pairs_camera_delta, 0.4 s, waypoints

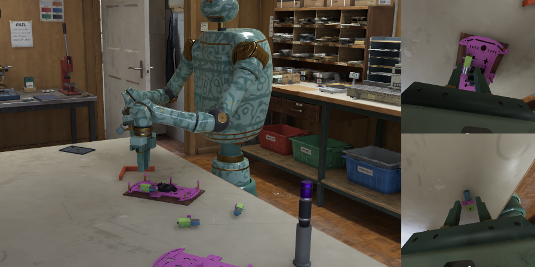R -303 26 2346, 15 98 10, 64 -17 75, 34. L -206 122 1770, -1 97 22, 39 -20 90, 28. Base. Camera 626, 1 -97 -23

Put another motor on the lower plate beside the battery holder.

R: position x=+5 y=+49 z=+3 rotation rx=+2.2 ry=-1.0 rz=+0.6 | L: position x=+0 y=+0 z=+0 | base forward=+0 left=+0 turn_left=+0.0
